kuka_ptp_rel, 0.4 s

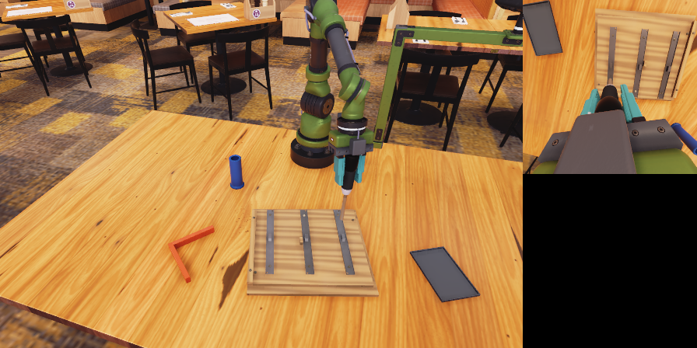R joints 26 6 51 113 -22 59 -19, 356 148 193, 20 9 -98, 51 -86 2, 39. Camera 1059 164 720, -75 -26 -60, -31 95 -2

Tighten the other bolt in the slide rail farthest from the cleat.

PTP_REL {A1 1.01, A2 -8.75, A3 -1.09, A4 7.97, A5 8.13, A6 -2.97, A7 4.22}
GRIP(29.2)
